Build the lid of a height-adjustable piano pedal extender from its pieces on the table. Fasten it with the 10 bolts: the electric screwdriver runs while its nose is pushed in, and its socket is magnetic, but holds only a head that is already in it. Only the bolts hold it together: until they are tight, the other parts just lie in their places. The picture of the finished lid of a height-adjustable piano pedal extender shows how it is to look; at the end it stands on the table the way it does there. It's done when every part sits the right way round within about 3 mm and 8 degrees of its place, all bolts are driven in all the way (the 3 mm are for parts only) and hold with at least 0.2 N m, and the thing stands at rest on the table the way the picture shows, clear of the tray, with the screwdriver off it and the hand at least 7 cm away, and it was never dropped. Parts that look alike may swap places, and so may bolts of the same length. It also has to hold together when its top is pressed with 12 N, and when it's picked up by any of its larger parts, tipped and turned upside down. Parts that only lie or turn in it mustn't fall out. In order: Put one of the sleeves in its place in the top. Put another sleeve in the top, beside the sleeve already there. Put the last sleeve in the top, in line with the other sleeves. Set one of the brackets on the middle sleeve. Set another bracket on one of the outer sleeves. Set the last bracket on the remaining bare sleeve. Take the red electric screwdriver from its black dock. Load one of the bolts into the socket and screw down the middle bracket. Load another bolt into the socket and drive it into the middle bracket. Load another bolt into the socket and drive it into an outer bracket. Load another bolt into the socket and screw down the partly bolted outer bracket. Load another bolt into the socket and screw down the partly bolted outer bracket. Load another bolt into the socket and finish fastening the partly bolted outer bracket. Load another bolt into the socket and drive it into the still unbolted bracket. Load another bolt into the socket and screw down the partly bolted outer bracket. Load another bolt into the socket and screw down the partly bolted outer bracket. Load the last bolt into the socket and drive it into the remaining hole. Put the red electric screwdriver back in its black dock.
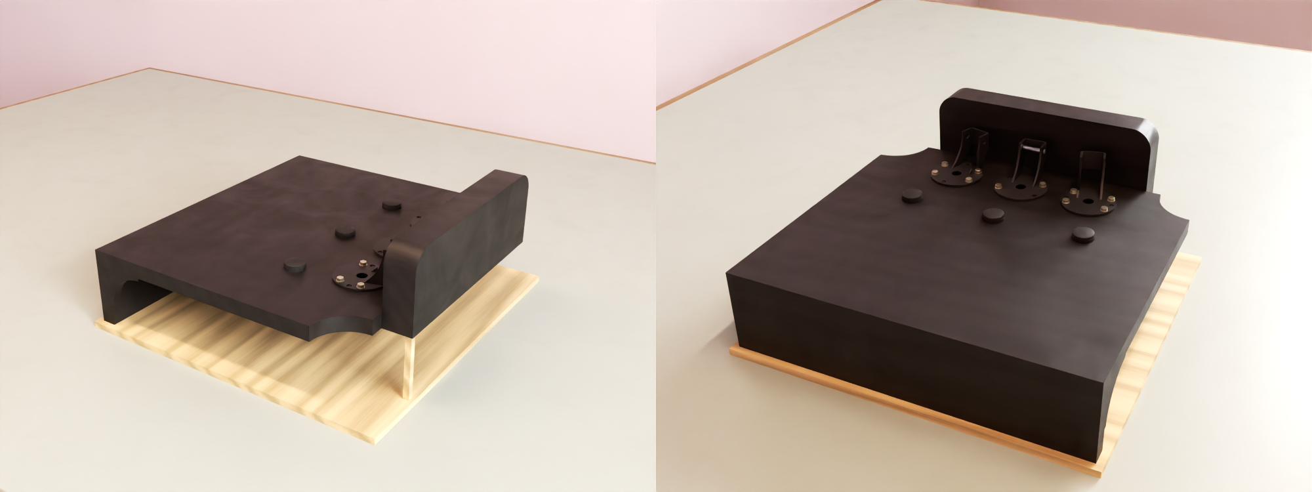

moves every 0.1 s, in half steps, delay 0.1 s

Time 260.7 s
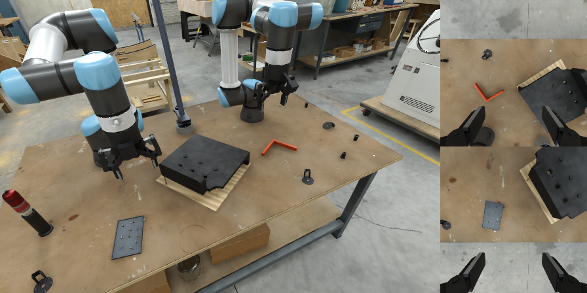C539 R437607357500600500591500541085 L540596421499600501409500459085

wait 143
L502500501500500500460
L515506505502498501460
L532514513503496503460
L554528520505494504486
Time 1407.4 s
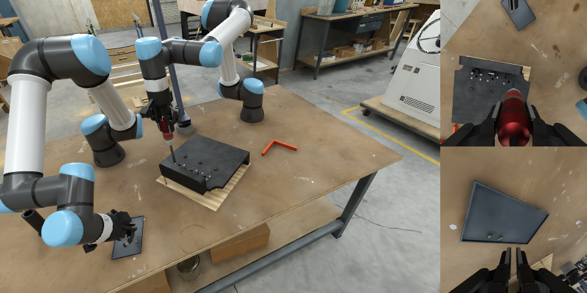C539 R415668352511586549435469569008 L443613421499600497407500538037

R491504495480470491500
R493504496480468491500
R493504496482468492500
R494504494481468494500
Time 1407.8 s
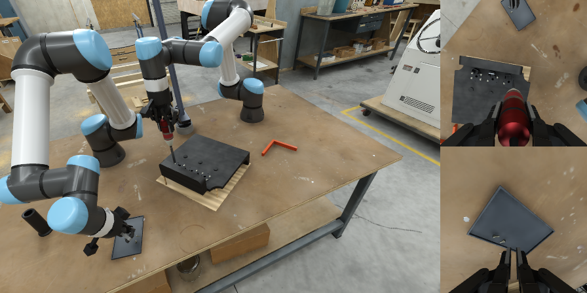C539 R413669351507592539418483555008 L443613421499600497407500538037

R494504494481468494500
R494504494481468494500
R492504493482468496500
R492504493482468498500
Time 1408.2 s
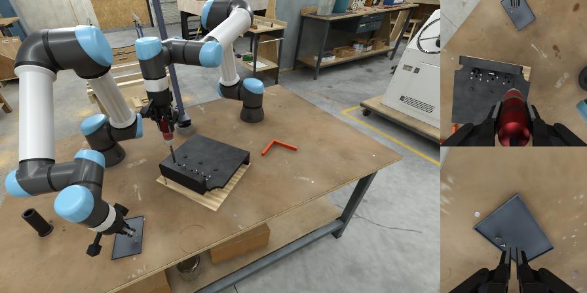C539 R412670350503596527407494535008 L443613421499600497407500538037

R492504493482468496500
R493502496482470496500
R493502496484474497500
R497504497488480498500
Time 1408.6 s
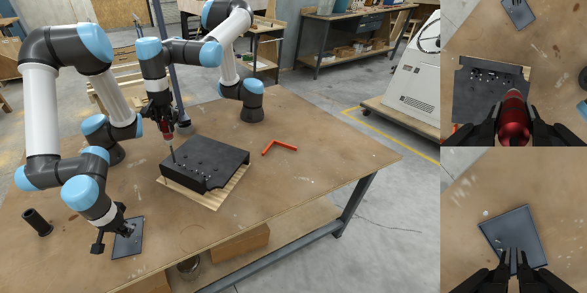C539 R410671348501599515401499513008 L443613421499600497407500538037

R497504497494488500500
R499500497496494501500
R500500500
hold
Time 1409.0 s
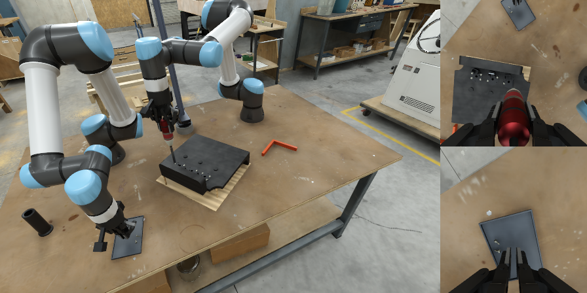C539 R409671348500600510400500505008 L443613421499600497407500538037

hold
hold
hold
hold
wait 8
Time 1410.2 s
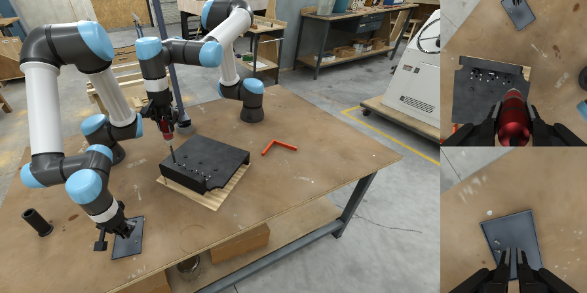C539 R410671348500600510400500505008 L443613421499600497407500538037

hold
hold
hold
hold
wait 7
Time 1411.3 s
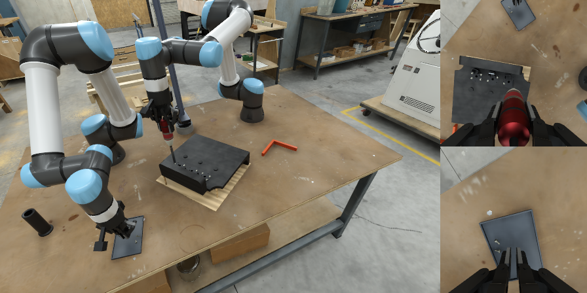C539 R410671348500600510400500505008 L443613421499600497407500538037

hold
hold
hold
hold
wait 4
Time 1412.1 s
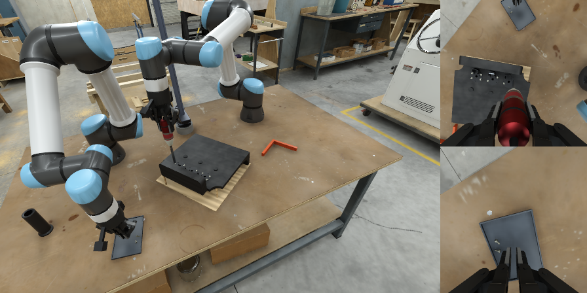C539 R410671348500600510400500505008 L443613421499600497407500538037

hold
hold
hold
hold
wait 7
